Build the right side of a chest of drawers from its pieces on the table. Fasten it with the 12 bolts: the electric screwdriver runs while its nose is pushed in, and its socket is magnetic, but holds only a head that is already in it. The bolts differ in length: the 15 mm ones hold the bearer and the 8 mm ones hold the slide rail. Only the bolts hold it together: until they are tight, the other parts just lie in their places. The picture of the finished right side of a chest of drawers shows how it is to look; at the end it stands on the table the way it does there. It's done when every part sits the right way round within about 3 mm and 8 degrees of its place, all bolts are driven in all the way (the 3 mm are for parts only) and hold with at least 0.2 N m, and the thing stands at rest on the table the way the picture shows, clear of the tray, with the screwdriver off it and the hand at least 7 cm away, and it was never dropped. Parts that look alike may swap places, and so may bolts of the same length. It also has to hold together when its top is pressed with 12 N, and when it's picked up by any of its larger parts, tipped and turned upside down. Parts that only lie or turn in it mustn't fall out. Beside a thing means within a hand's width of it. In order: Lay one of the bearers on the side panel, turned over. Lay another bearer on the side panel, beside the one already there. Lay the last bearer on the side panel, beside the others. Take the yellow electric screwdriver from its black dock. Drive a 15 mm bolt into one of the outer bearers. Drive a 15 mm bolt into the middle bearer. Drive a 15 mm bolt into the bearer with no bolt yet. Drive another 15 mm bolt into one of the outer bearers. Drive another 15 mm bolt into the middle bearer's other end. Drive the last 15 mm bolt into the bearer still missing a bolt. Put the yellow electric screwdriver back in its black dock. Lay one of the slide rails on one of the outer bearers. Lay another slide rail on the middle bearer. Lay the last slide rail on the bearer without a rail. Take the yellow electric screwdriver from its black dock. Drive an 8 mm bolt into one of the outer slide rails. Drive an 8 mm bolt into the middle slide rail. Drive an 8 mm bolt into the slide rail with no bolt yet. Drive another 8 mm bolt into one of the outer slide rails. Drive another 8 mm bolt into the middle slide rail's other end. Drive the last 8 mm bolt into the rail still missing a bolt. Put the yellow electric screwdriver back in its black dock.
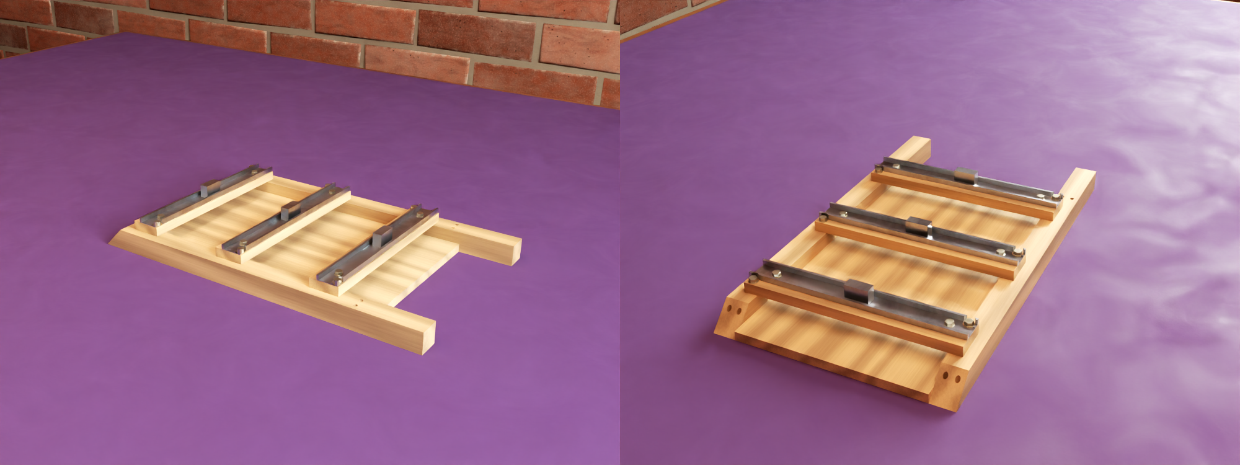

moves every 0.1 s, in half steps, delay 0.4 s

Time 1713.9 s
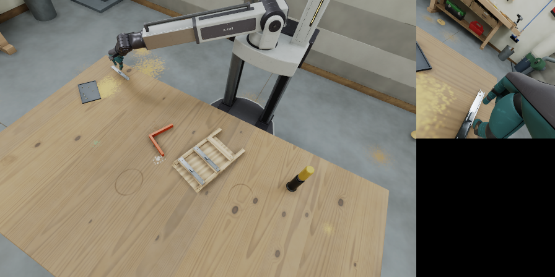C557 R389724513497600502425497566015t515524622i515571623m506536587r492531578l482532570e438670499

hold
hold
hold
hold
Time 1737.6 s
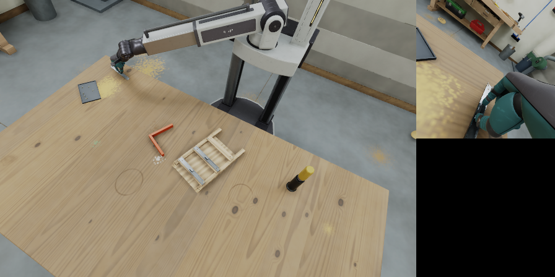C557 R389731513497600502425497566002t515535622i516568623m506536587r491532578l482532570e438675499

R500502498m500498496r500499496l501499496
Rm501499496r500499496l501499496
R500502498m501499496r500499496l500499496
Rm500499496r500499496
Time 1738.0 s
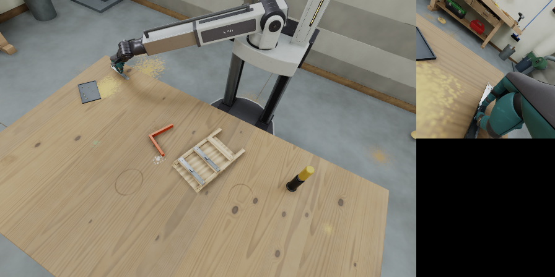C557 R389731513497600502425497566000t515536621i515565623m506533581r492530573l484531564e438676499

Rm500499496r500499496
Rm500499496r500499496l500501499
Rr500500496l500501499
Rm500500497l500501499
Rr500500497
Rm500501498r500500497
Rm500501498
Rr500501498
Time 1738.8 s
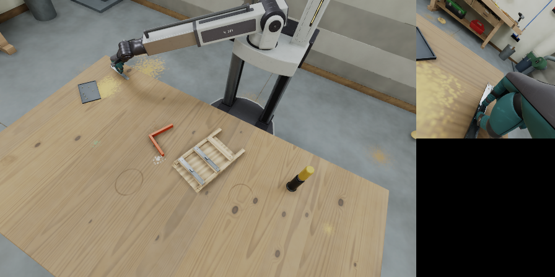C557 R389731513497600502425496566000t515537621i515565623m507531572r492528566l483531557e438676499

hold
Ri502490498
hold
hold
Ri501490498
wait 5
R500492498
R498474496
R498458496
R498448496
R500444498
R500442498
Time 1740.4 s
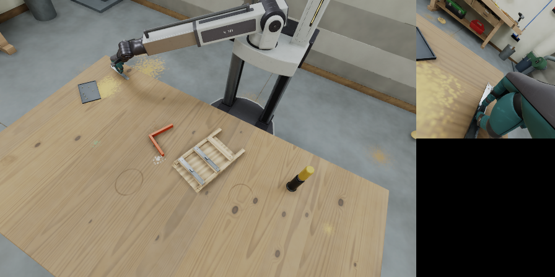C557 R389730513497600502425497566000t515537621i515565623m507533570r492529564l483531557e438674499

R500456498
R500478498
hold
hold
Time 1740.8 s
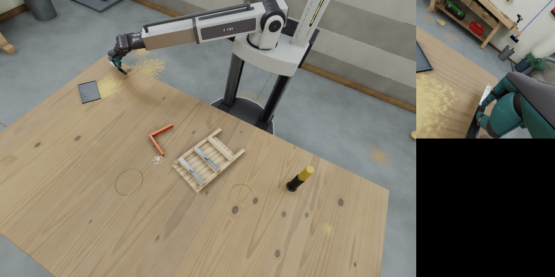C557 R389720513497600502425497566000t515537621i515565623m507533570r492529564l483531557e438664499

hold
hold
hold
hold
hold
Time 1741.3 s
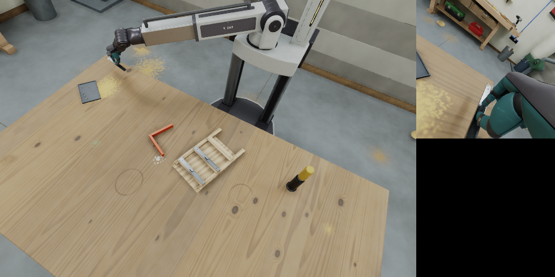C557 R389715513497600502425497566000t515537621i515565623m507533570r492529564l483531557e438662499

hold
Rt500508497
hold
hold
Rt501509497
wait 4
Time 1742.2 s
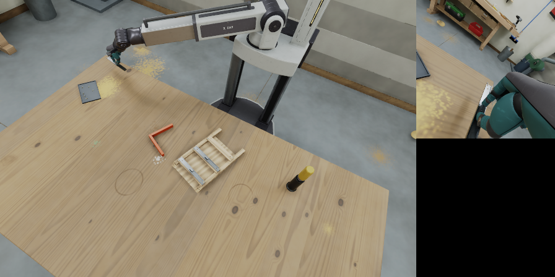C557 R389715513497600502425497566000t515536621i516565623m507533570r492529564l483531557e438662499

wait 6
Rt502509497
hold
hold
Ri501489498
hold
hold
Rt500511497i501491498
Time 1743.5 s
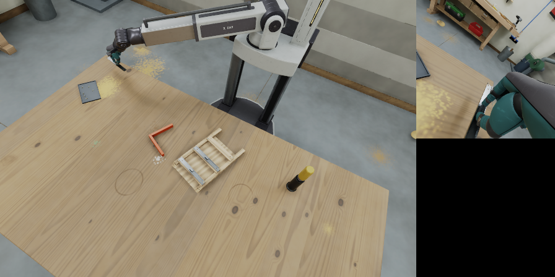C557 R389715513497600502425497566000t516536621i516565623m507533570r492529564l483531557e438662499

hold
Rt501511496
hold
Ri502489498
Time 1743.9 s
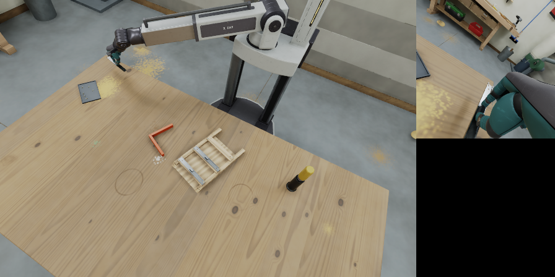C557 R389715513497600502425497566000t516535622i516563622m507533570r492529564l483531557e438662499

hold
Rt501509497
Ri501490498
Rt501511496
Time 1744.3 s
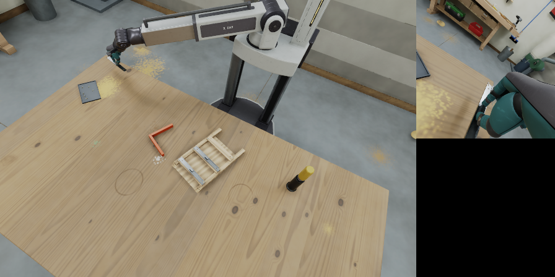C557 R389715513497600502425497566000t515537621i515565623m507533570r492529564l483531557e438662499

hold
hold
hold
hold
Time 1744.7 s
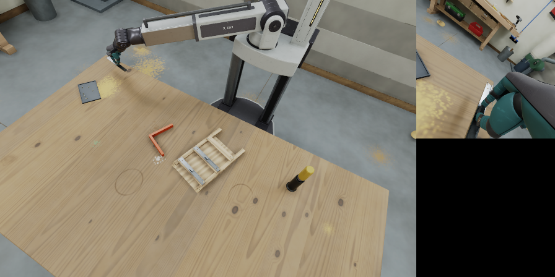C557 R389715513497600502425497566000t515535622i516563622m507533570r492529564l483531557e438662499

Rt502512496
hold
hold
hold
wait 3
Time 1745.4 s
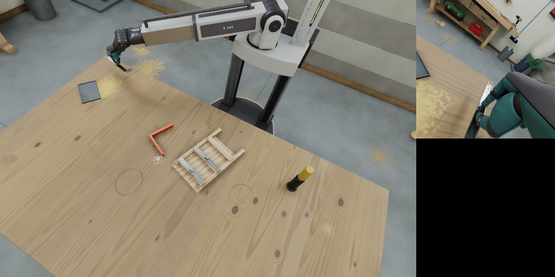C557 R389715513497600502425497566000t516535622i516563622m507533570r492529564l483531557e438662499

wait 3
Ri501492498
hold
hold
Rt501511496i501491498
hold
Ri502490498
hold
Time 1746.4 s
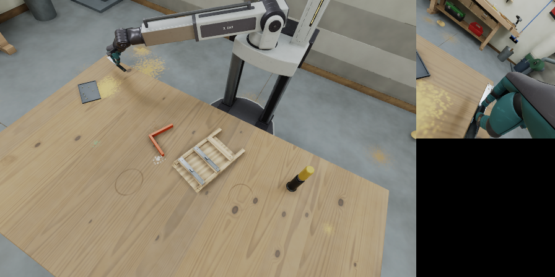C557 R389715513497600502425497566000t516536622i515564622m507533570r492529564l483531557e438662499

hold
hold
hold
Ri501489498
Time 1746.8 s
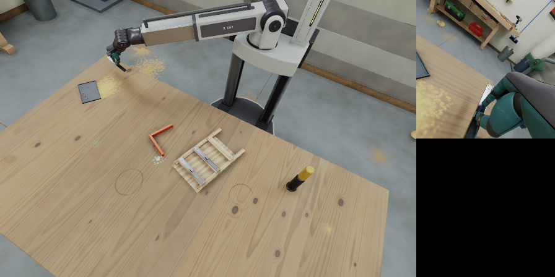C557 R389715513497600502425497566000t516536622i516565623m507533570r492529564l483531557e438662499

hold
hold
Ri501490498
hold
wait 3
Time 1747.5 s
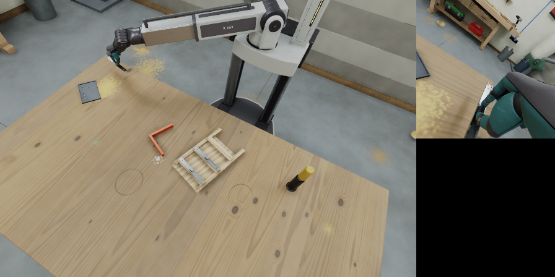C557 R389715513497600502425497566000t516536622i516564623m507533570r492529564l483531557e438662499

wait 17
R513494487500492496500
R532486472501482490500
R548482457501474486500
R555484449499472484500
R561486446499470484500
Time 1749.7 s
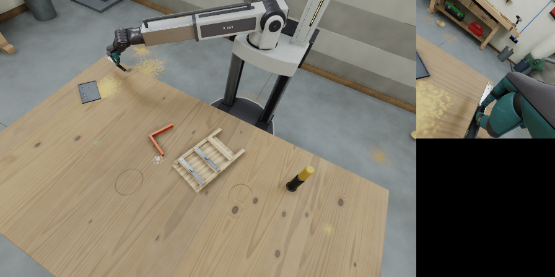C557 R389715513498600502425497566000t516536622i516564622m507533570r492529564l483531557e439661498

R563486444499466484500
R561486442499464484500
R557484441499466484500
R557486441499466484500
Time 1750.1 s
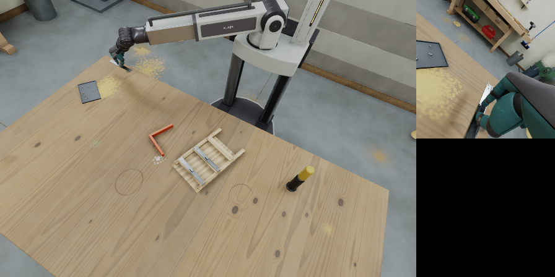C557 R399712504507600503414504551000t516536622i516564622m507533570r492529564l483531557e447656494

R559488442499464484500
R561492444499464484500
R563492442499464486500
R561492442499464488500
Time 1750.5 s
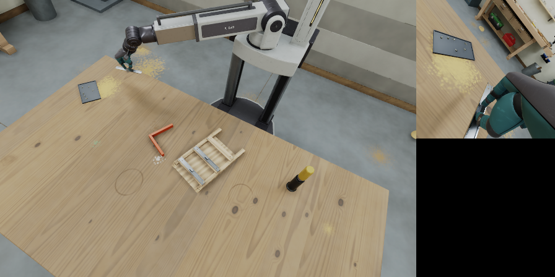C557 R412709492516598506405514528000t516536622i516564622m507533570r492529564l483531557e457652489

R561492442499464488500
R559494446497464488500
R557494448497464488500
R557494448497464488500
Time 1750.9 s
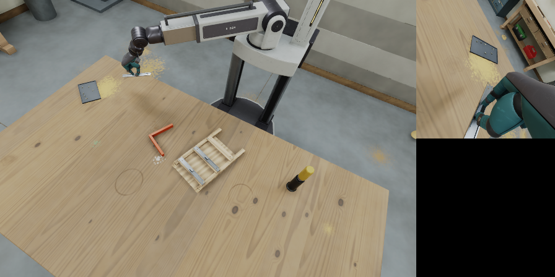C557 R425707481524597511403523502000t516536622i516564622m507533570r492529564l483531557e466649483

R557498445495464488500
R557498447495464490500
R557498448495464490500
R559498448495462490500
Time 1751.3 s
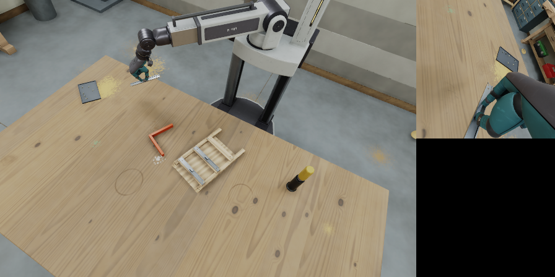C557 R438705470527595517408531477000t516536622i516564622m507533570r492529564l483531557e474647478

R561500446496462492500
R561500446496464492500
R561500444496464492500
R559502444494464492500
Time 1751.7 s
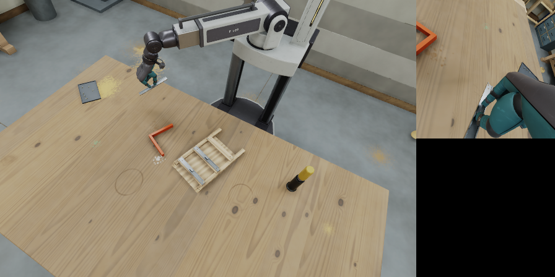C557 R450705460528593522419535453000t516536622i516564622m507533570r492529564l483531557e481646473

R559502444494464494500
R561502444492464494500
R563502446492462494500
R563504448492464494500
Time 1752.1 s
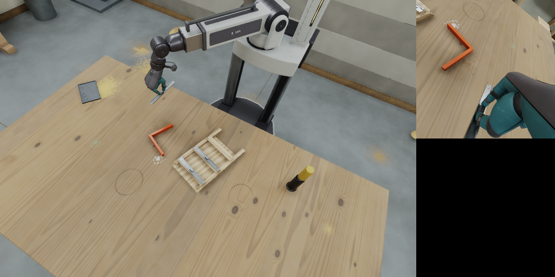C557 R463705448525593527437537432000t516536622i516564622m507533570r492529564l483531557e488646466

R563504446492464494500
R559506448492464496500
R557506448490464497500
R559506446490464497500i501491498
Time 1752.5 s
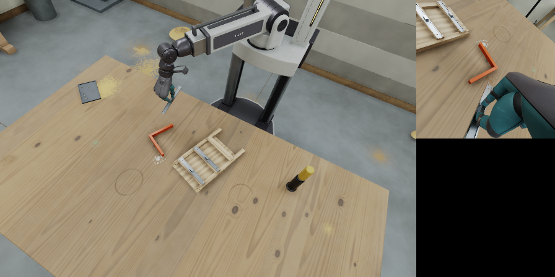C557 R476705437521594528459535416000t516536622i516564622m507533570r492529564l483531557e496646460

R559508446488464497500
R559510448488464497500
R561510448488464497500
R561512448488464497500
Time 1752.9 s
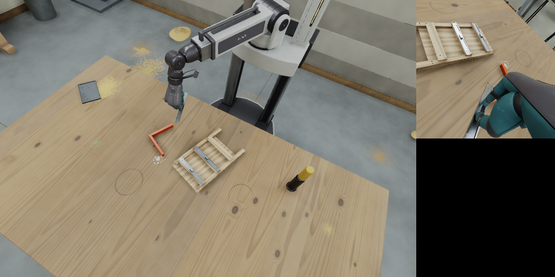C557 R489706427515595527483530406000t516536622i516564622m507533570r492529564l483531557e503648453

R559514448486466497500
R557516450486466499500
R557518450486466499500
R557518448484466499500
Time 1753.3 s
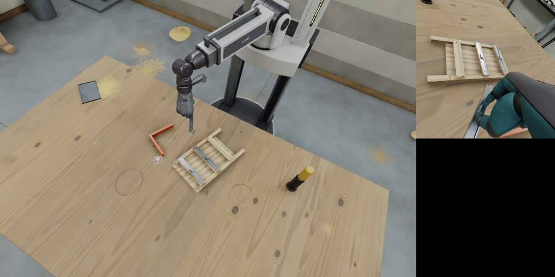C557 R501708416509597523509522403000t516536622i516564622m507533570r492529564l483531557e510651446

R557516448484466499500
R559518450482466499500
R557522452482466497500
R554526457484470497500
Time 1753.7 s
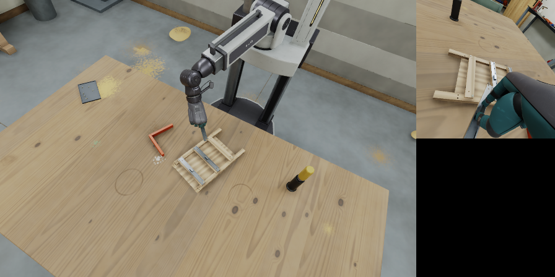C557 R514711405505599515533513407000t516536622i516564622m507533570r492529564l483531557e516655439

R550528461486474499500
R538530470488480499500
R527530478490484499500
R513522487
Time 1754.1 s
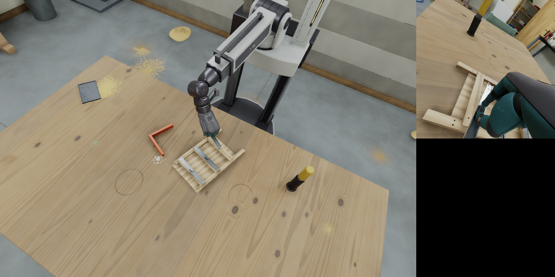C557 R526715395502600504555502417000t516536622i516564622m507533570r492529564l483531557e522660432

hold
hold
hold
hold
